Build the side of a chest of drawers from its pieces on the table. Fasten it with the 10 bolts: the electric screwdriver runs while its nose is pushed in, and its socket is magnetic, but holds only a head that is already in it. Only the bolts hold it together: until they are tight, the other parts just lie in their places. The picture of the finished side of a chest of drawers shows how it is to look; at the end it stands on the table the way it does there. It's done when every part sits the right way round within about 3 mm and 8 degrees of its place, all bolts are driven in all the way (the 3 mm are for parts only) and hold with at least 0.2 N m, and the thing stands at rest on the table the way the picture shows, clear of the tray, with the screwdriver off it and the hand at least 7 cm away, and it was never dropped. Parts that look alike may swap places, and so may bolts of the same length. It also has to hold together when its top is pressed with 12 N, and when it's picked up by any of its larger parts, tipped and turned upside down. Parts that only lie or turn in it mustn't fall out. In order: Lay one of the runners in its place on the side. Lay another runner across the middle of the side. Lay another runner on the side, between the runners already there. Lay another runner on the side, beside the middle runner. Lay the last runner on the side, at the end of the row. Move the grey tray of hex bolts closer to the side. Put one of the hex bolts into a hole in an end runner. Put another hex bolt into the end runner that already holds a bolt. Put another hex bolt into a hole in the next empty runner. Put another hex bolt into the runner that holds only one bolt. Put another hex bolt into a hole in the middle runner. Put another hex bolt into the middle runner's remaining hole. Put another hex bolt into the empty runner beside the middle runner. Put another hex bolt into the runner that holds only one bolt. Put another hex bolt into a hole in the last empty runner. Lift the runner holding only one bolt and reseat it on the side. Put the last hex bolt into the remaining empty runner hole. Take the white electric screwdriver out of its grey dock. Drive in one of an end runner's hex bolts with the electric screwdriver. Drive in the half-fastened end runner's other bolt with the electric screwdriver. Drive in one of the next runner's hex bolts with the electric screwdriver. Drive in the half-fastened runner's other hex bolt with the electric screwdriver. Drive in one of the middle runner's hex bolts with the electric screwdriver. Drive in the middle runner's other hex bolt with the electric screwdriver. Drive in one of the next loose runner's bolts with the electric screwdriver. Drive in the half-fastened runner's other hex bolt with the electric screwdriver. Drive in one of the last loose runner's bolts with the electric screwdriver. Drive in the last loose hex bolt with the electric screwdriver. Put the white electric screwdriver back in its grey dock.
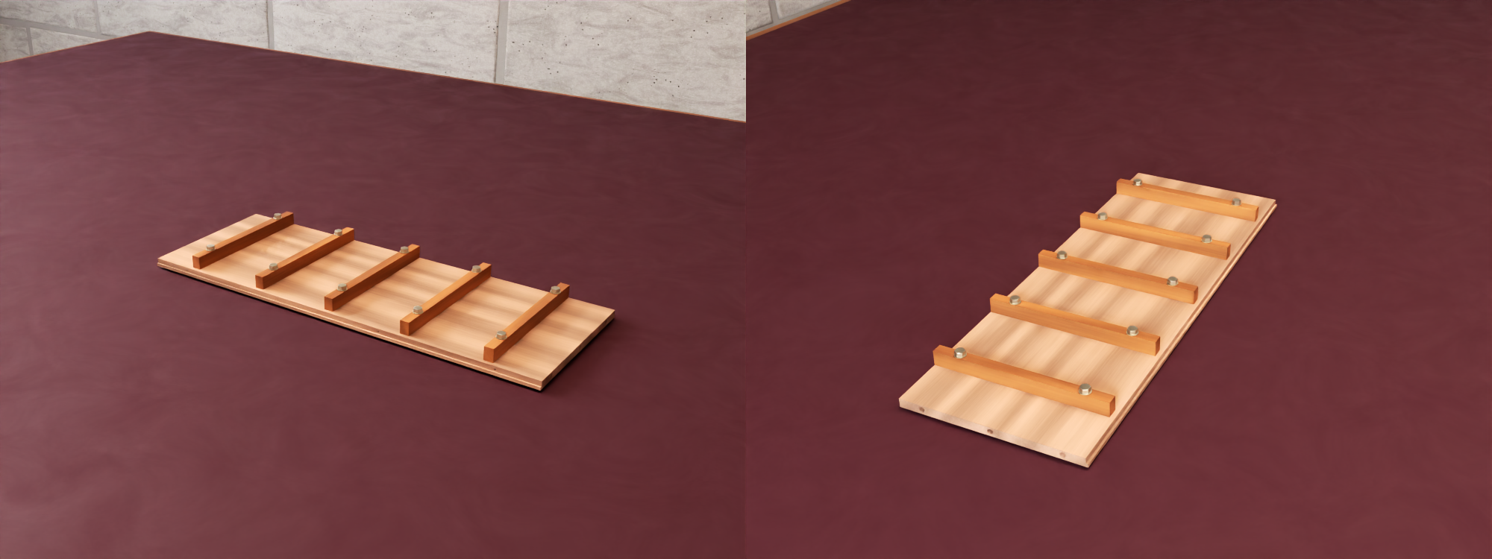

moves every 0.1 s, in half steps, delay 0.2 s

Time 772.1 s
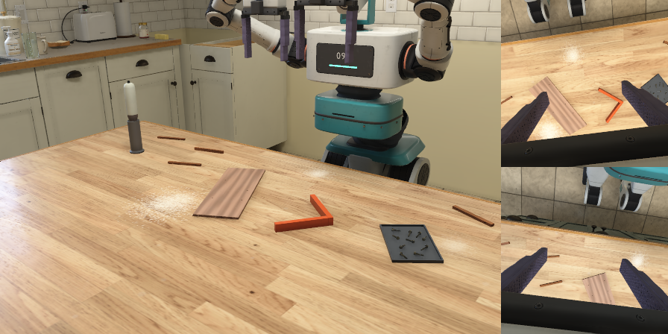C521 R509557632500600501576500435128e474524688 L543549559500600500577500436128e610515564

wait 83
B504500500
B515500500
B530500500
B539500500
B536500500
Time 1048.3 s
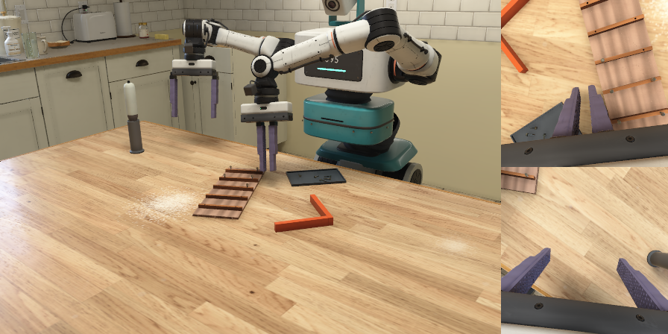C521 R453600630495597476403500523117e461544719 L510619555502596473407512536015e576530554

L573500526557518470500
L573502526557518472500
L569504524555516473500
L563506522551514477500
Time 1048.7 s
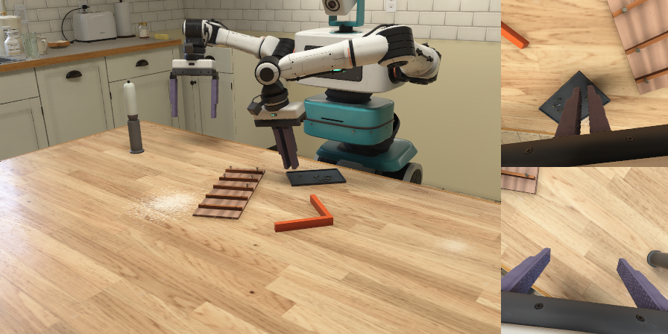C521 R453600630495597476403500523117e461544719 L526619561524596513417513554011e583539545

L551512519542512483500
L540516515532508487500
L526518511520504493500
L514520506512502496500
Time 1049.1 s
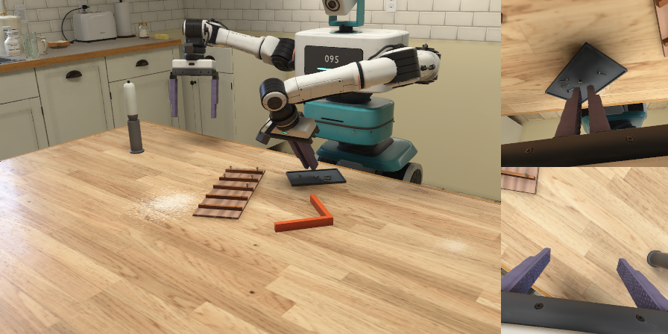C521 R453600630495597476403500523117e461544719 L539621566540582542425503566011e585551541

L506516502
L500512500
hold
L500502500
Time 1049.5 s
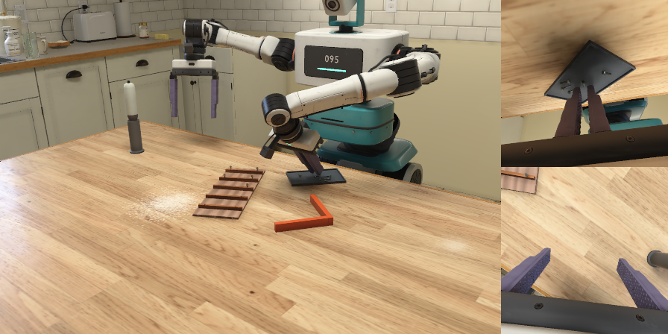C521 R453600630495597476403500523117e461544719 L542624567543577548426500567011e586556540

hold
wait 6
L500502500
L500506500
L500510500
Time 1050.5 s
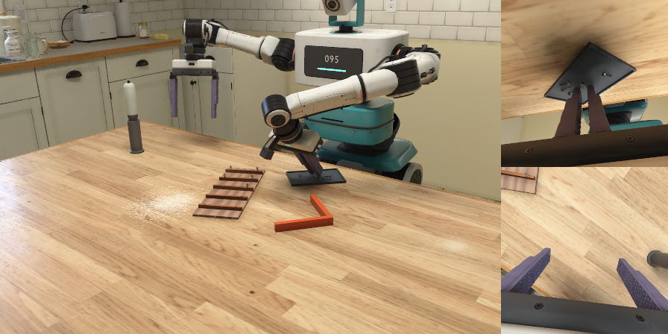C521 R453600630495597476403500523117e461544719 L542625567543577548426500567011e585556540

L500508500
L500506500
hold
L500502500
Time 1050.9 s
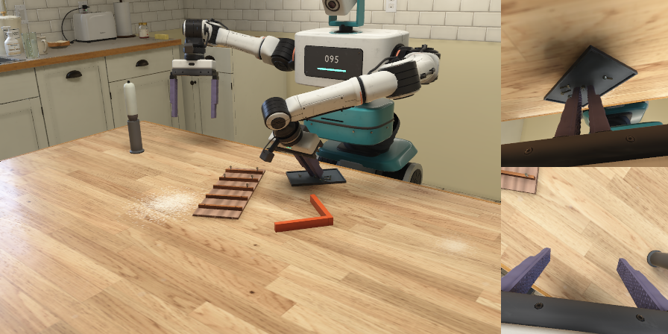C521 R453600630495597476403500523117e461544719 L542627567543577548426500567011e585557540

L500500500500500500495
hold
L500500500
hold
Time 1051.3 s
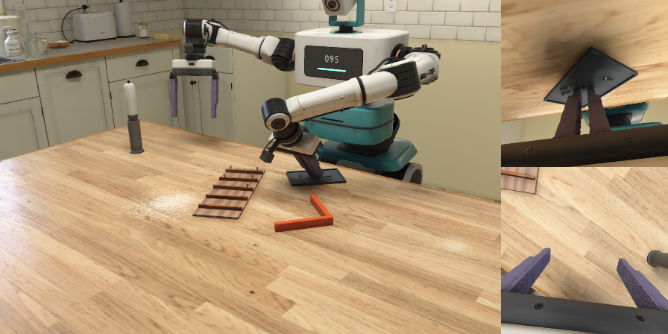C521 R453600630495597476403500523117e461544719 L542627567543577548426500567008e585557540

hold
L500500500500500500497
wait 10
L500496500
L500490500
L496482500498500500500
L490476498496500502500
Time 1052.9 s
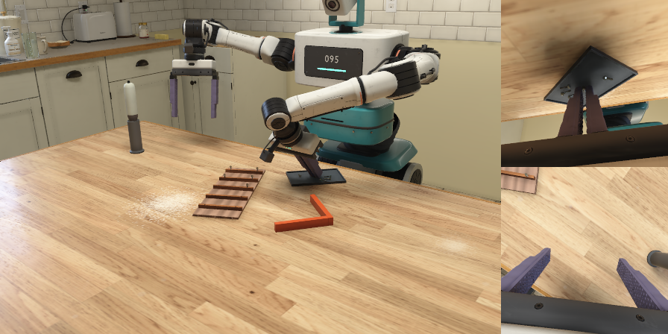C521 R453600630495597476403500523117e461544719 L542626567543577548426500567006e585557540

L476474493488500508500
L460476491478498513500
L442480486467496519500e488450516
L426486482459494523500
